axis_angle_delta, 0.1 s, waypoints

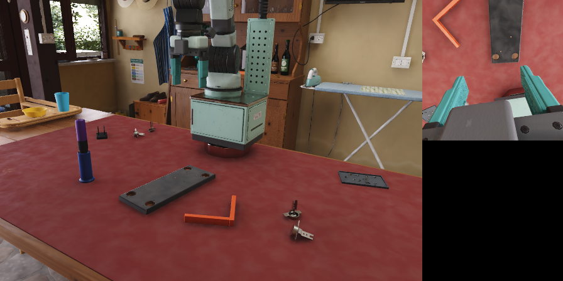R 396 73 1108, -1 0 -100, -1 -100 0, 78. Camera 1125 572 1240, -82 -47 -33, -51 86 2

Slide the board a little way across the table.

position: -2.2 -0.2 -4.0; rotation: 0.12 -0.77 0.63 0.5
